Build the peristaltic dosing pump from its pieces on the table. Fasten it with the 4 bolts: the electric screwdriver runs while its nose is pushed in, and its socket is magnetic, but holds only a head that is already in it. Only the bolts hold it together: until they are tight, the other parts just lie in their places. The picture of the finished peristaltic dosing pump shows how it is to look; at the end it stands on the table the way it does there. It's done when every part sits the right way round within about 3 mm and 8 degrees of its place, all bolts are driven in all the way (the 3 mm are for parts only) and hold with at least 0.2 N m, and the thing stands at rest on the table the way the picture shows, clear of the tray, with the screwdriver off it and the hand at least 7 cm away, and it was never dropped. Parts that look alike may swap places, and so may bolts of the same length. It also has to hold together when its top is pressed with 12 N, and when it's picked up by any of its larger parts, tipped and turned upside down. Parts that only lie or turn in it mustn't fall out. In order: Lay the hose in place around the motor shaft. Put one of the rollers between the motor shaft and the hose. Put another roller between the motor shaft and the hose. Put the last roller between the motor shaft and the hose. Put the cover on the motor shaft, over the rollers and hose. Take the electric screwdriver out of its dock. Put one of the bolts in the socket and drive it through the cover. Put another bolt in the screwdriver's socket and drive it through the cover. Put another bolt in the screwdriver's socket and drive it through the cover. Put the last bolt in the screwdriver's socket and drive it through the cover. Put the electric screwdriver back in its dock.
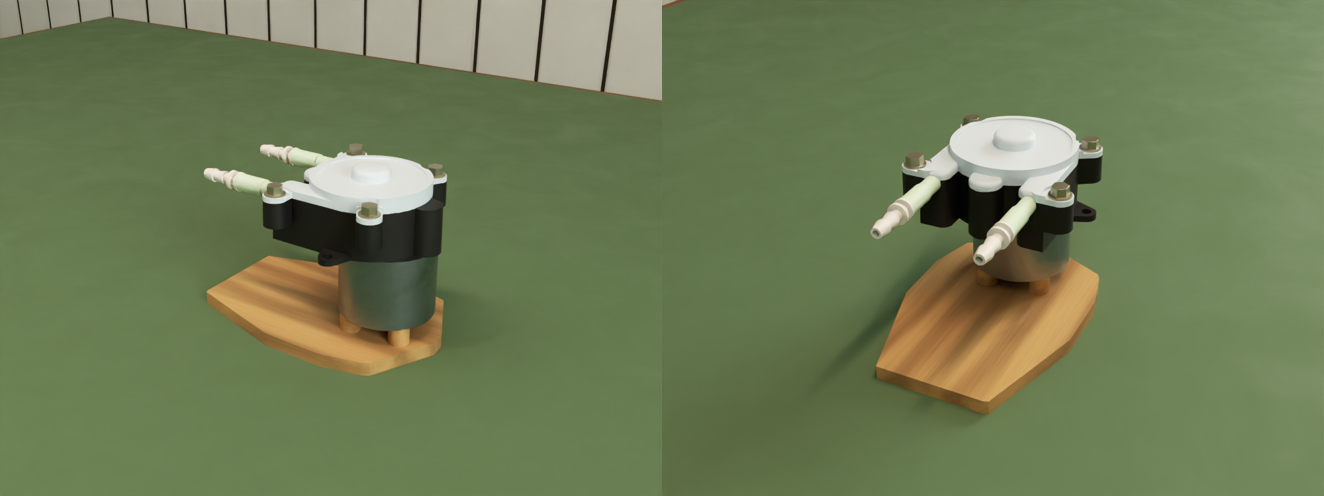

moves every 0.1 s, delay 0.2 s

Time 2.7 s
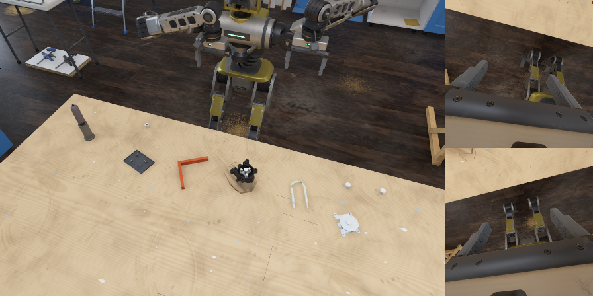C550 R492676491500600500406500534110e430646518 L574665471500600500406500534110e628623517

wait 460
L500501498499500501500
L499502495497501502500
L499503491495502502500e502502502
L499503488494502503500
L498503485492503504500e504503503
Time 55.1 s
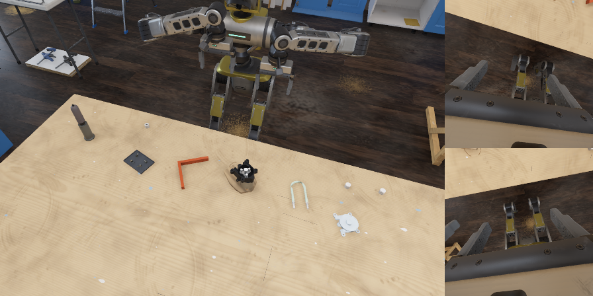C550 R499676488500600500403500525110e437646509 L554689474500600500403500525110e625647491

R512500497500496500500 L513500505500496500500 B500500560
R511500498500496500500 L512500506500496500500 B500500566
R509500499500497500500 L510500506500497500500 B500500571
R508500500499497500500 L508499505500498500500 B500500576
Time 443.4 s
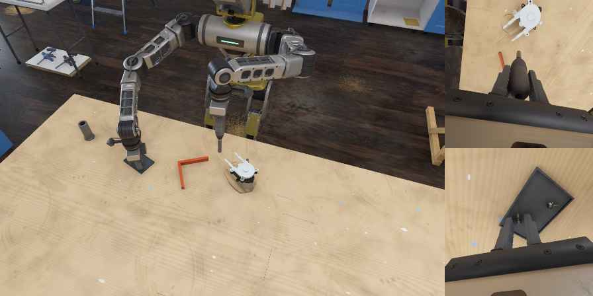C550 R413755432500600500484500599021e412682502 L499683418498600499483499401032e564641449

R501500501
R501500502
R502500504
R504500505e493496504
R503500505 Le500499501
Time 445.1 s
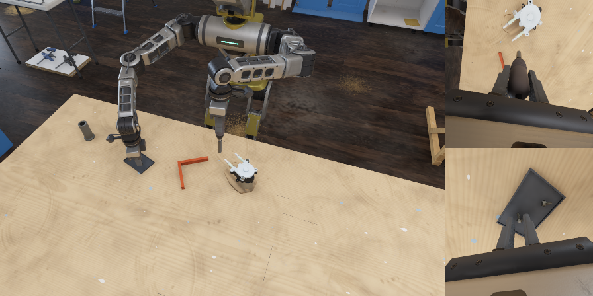C550 R413751434500600500484500599028e409679504 L499683418498600499483499401032e564641449

hold
hold
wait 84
R500503500500500500485
R500508500
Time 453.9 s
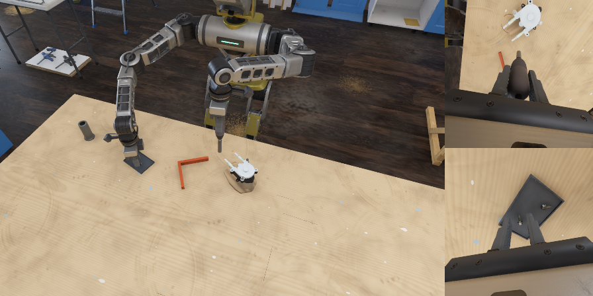C550 R411750433500600500484500599028e409679504 L499683418498600499483499401032e564641449

R500511500500500500486
R500510500
R500506500
R500504500
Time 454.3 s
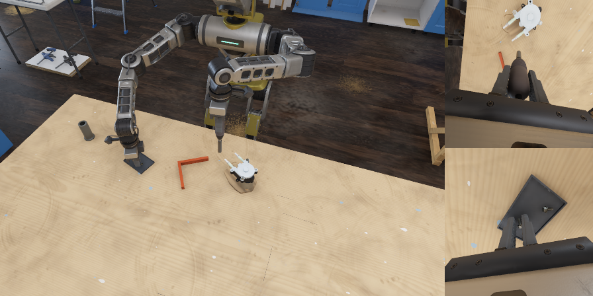C550 R411754433500600500484500599012e410680503 L499683418498600499483499401032e564641449

hold
hold
R500500500500500500488
hold
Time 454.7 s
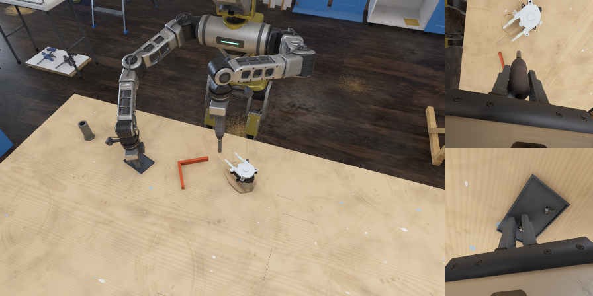C550 R411755433500600500484500599012e411681503 L499683418498600499483499401032e564641449

hold
hold
hold
hold
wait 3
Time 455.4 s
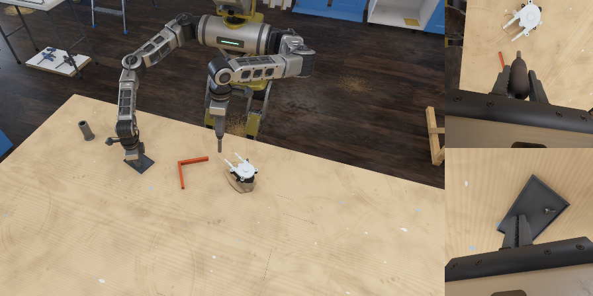C550 R411755433500600500484500599004e411681503 L499683418498600499483499401032e564641449

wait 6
R500496500
R500489500
R505481499499501498500
R518477497497503492500
R533478495496506485500
R546483494495508479500
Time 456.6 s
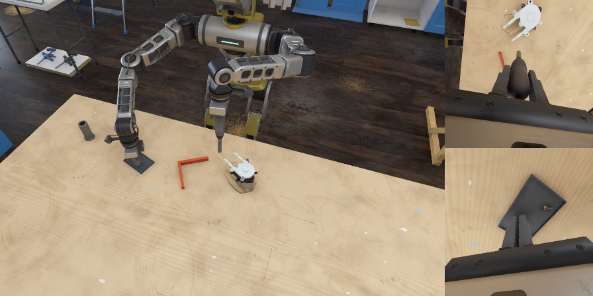C550 R413750433502600499485501599004e409678504 L499683418498600499483499401032e564641449

R555487492494508476500
R557487490494509475500
R556486490495509474500
R555486492496508474500
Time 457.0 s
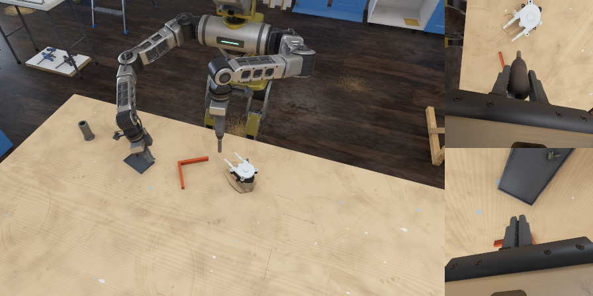C550 R430743430527596491497511599004e407680506 L499683418498600499483499401032e564641449

R555486494497508474500
R555485492497507474500
R555485491497506473500
R554486492498506473500
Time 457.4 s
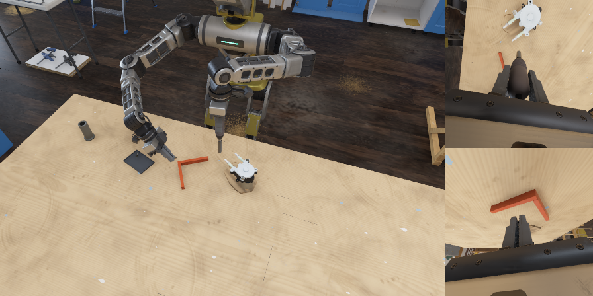C550 R454737427559579480514514598004e408687508 L499683418498600499483499401032e564641449

R555486494499506473500
R554485495500505473500
R550486494500504476500
R541489491500502482500
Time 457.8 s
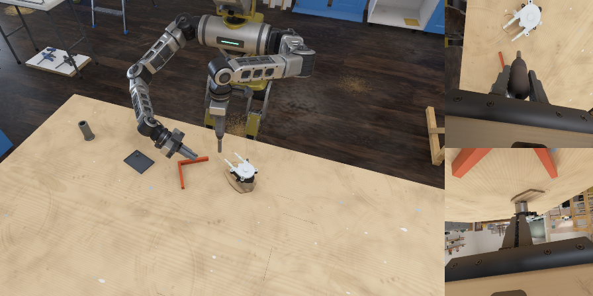C550 R481730423584545471529507595004e416701508 L499683418498600499483499401032e564641449

R531491490499501489500
R521495493
R512498497
R505500499500500500500
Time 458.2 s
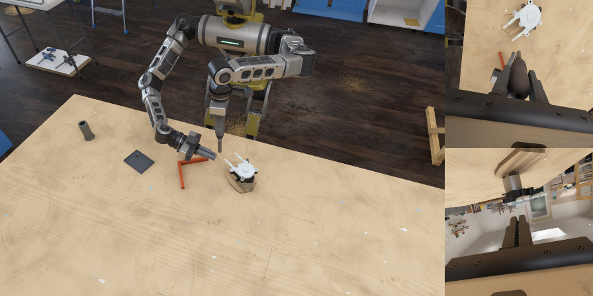C550 R496726420592525469532500595004e423706506 L499683418498600499483499401032e564641449

hold
R500500500
hold
hold
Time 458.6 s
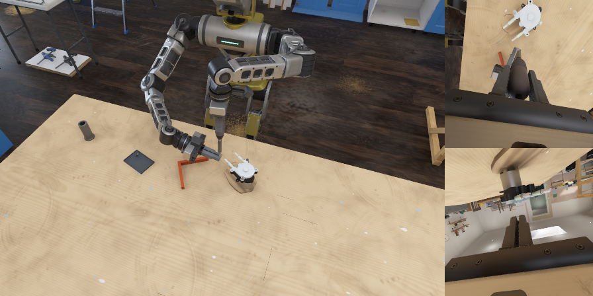C550 R499726419592525468533500594004e425706504 L499683418498600499483499401032e564641449

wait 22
R500499500
R498497498
R497494497
R498492498
R499491500
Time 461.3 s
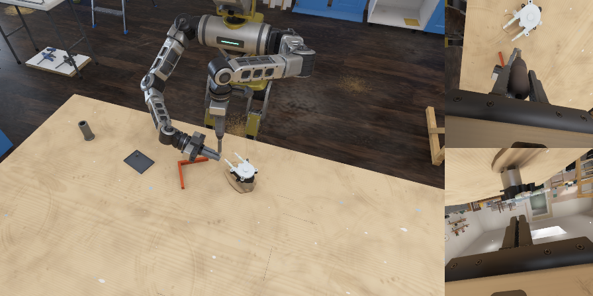C550 R498724418592525468533500594004e425705504 L499683418498600499483499401032e564641449

R500492501
R500493501
R501495500
R501496500
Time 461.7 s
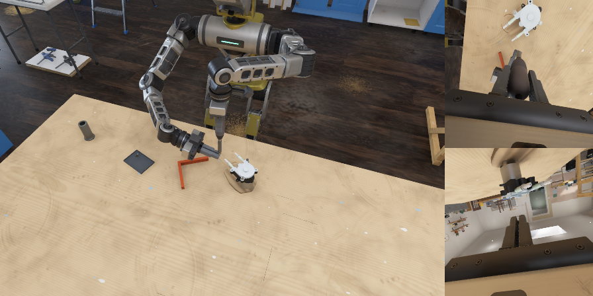C550 R498721418592525468533500594004e424704504 L499683418498600499483499401032e564641449

R501496500
R500496500
R500496500
R500495500
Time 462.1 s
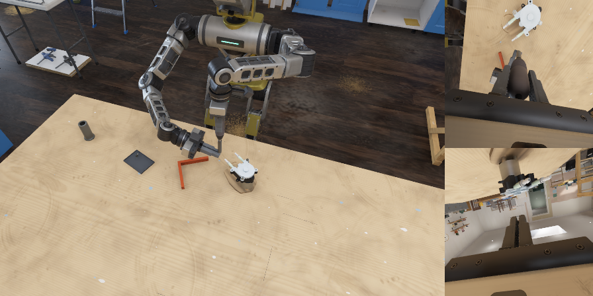C550 R498720418592525468533500594004e423703504 L499683418498600499483499401032e564641449

R500494500
R501493499
R501493500
R500493500
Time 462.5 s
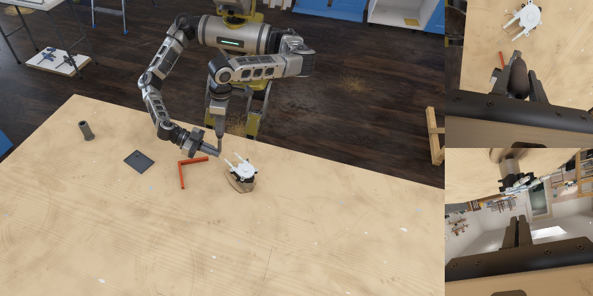C550 R498719418591526468533500594004e423703503 L499682418498600499483499401032e564641449

hold
R499495501
hold
hold
